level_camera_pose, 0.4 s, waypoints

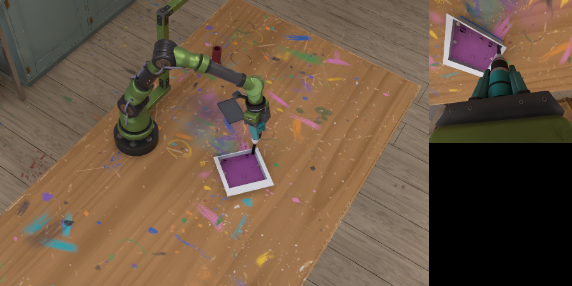R 247 1488 1133, 18 98 -12, 53 0 85, 39. Camera 1657, 5 81 59, 100 -6 0
R562872533518598488553500585039

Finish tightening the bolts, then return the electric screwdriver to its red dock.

R563864530518598489553500585029
